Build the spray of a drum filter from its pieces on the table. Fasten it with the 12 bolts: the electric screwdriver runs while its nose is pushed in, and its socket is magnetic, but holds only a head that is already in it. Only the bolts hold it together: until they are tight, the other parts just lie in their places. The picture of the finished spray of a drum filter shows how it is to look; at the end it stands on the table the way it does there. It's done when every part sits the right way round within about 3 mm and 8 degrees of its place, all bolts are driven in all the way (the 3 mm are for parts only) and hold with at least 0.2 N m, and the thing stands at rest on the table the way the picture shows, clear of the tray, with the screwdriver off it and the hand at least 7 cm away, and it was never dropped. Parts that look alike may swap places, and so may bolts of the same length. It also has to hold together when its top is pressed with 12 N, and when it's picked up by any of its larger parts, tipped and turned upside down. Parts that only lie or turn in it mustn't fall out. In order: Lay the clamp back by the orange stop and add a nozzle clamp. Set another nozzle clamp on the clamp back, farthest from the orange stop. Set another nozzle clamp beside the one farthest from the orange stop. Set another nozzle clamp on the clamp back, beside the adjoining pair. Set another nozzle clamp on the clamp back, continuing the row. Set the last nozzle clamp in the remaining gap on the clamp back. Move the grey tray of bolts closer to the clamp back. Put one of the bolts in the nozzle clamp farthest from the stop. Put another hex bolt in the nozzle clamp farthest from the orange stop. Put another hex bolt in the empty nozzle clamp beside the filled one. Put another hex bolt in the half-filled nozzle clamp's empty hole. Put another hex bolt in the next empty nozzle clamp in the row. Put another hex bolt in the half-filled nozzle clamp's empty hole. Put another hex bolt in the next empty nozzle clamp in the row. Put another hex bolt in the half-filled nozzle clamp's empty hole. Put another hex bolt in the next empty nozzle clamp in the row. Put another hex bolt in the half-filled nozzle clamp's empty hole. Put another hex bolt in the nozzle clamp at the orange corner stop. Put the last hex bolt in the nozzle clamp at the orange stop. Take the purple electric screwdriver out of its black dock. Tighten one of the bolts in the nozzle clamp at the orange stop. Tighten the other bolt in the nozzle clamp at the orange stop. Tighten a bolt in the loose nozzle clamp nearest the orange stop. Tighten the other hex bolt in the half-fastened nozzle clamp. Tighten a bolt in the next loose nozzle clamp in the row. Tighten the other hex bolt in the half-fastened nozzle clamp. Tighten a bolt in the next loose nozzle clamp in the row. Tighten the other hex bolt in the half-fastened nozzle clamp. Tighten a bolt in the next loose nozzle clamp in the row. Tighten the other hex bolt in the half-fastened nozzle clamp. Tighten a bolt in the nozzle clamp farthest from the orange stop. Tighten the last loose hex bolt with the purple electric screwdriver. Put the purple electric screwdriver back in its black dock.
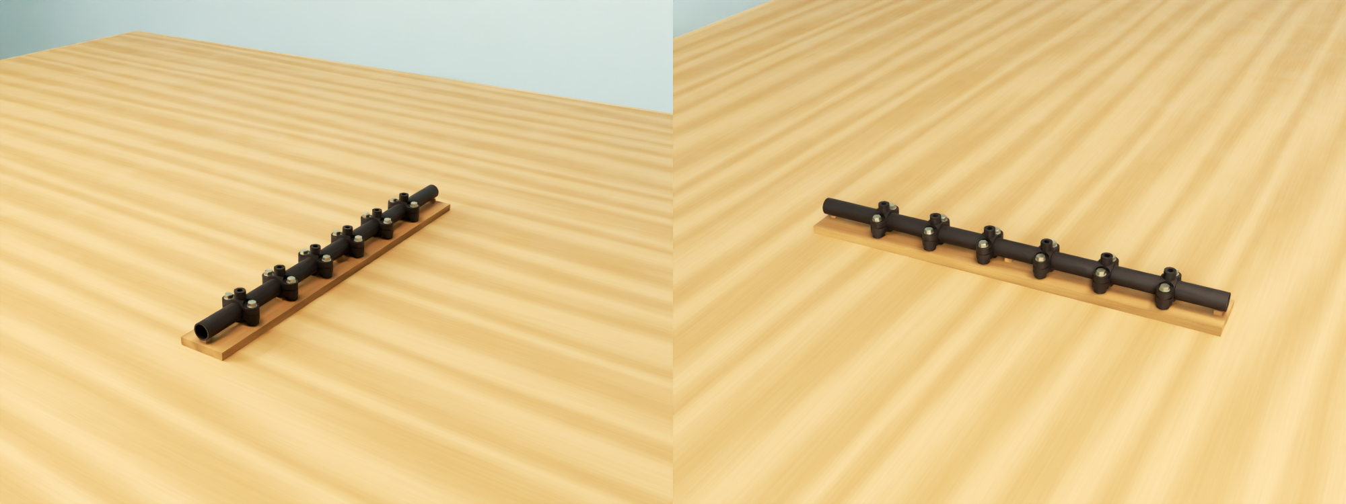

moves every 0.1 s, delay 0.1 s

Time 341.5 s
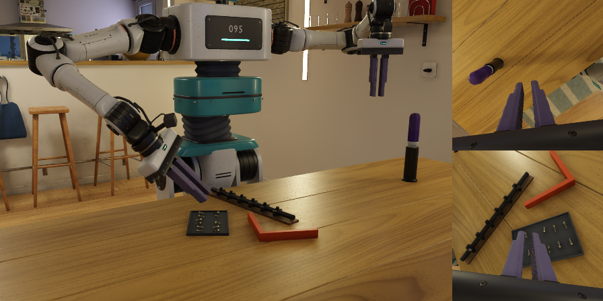C511 R488572490566573521482541411012e389489517 L621520588500600500400500500015e619474659

R497504486486490494500
R497505487485491494500
R497506487485491494500
R497509489485491494500
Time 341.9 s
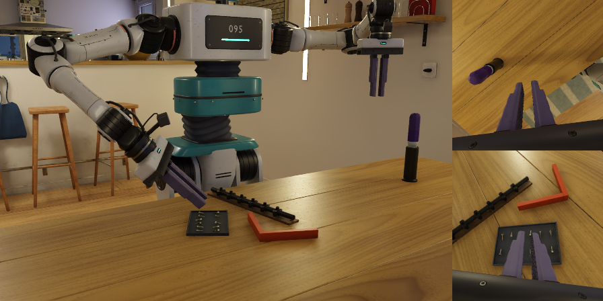C511 R486574485570570515499521402012e389491518 L621520588500600500400500500015e619474659

R498511491485491495500
R499513495487493496500
R500514498490495497500
R500512499494497498500
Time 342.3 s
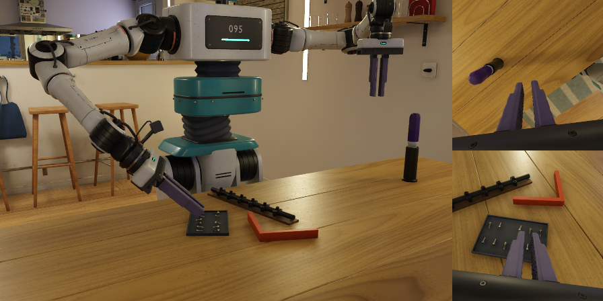C511 R486579483573568510510503401012e389494519 L621520588500600500400500500015e619474659

R499509499
hold
hold
hold
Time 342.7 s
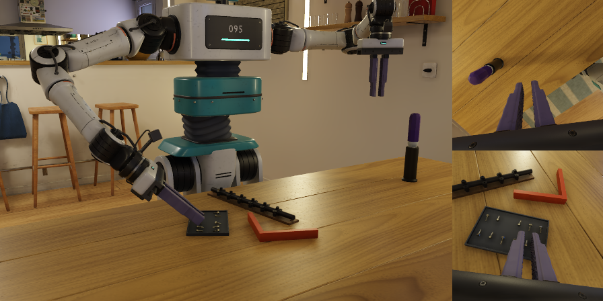C511 R485582483573568508512500401012e390496519 L621520588500600500400500500015e619474659

hold
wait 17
R500502500500502500500
R500504500500504500500
R500505500501505500500
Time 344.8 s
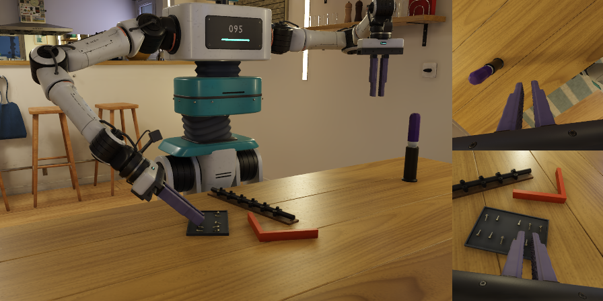C511 R485583483573568506509500400012e390496519 L621520588500600500400500500015e619474659

R500506500501505500500
R501505500500503500500
R501504500
hold
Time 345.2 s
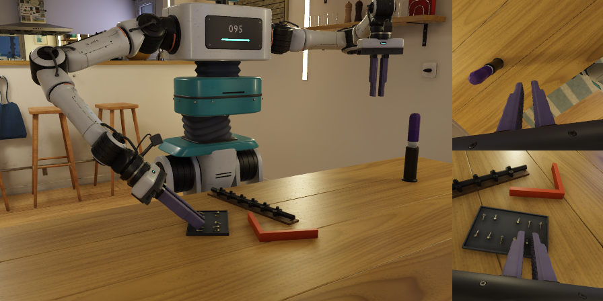C511 R486585482574567503504500400012e390496519 L621520588500600500400500500015e619474659

hold
R499501500500500500488
hold
hold
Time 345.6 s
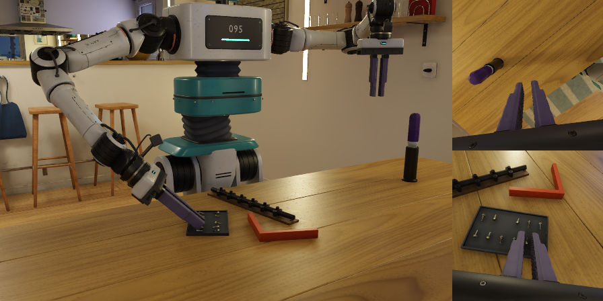C511 R486585482574567503504500400006e389497520 L621520588500600500400500500015e619474659

hold
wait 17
R500498501500500501500
R500493502500500502500
R502485505499500505500
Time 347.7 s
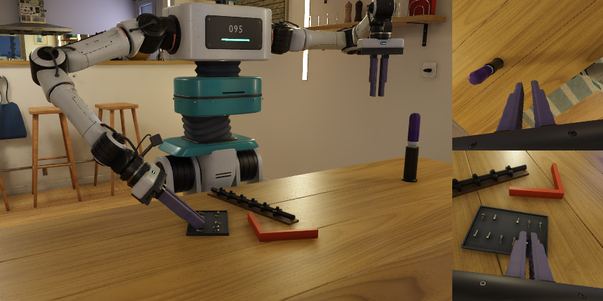C511 R486584483573568503504500400006e389495519 L621520588500600500400500500015e619474659

R503480511498499510500
R505481517497498514500
R506486522496498515500
R506491525496498516500
